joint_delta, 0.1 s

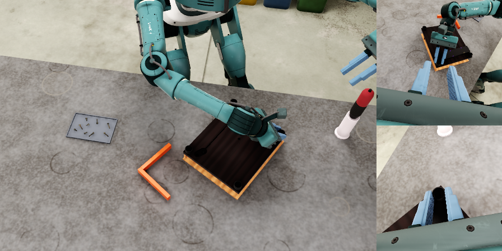R joints 77 17 -73 54 -69 69 -63, 602 -3 828, -1 71 -70, 100 1 0, 21. L joints 99 24 -70 35 -54 94 -68, 620 143 1059, 1 -79 -61, -100 -1 -1, 29. Torso joints 256. Base. Camera 1080 -486 1830, -50 19 -84, 35 94 0

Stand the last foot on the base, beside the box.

R500499499498499501500488 L500499500498500500500500 B500500500
